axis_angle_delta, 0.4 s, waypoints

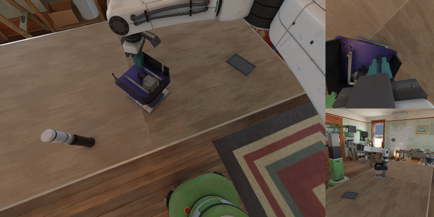R 889 142 158, 0 0 -100, 84 -54 0, 14. Base. Head -20 68. Camera 495 176 569, 34 -13 -93, -34 -94 0

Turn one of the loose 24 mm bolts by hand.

position: 0.0 0.1 0.0; rotation: 0.00 0.00 1.00 53.2
base: 0.0 0.0 0.0
head: -0.1 0.0
